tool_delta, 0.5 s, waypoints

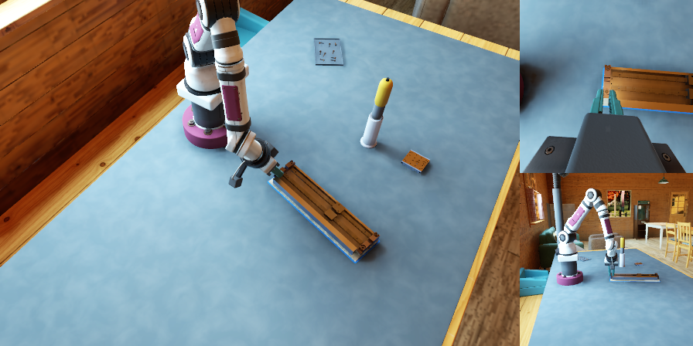R 45 904 695, 35 87 34, 65 3 -76, 10. Camera 946, 0 80 61, 100 0 0

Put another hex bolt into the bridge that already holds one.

R529496493505497503504
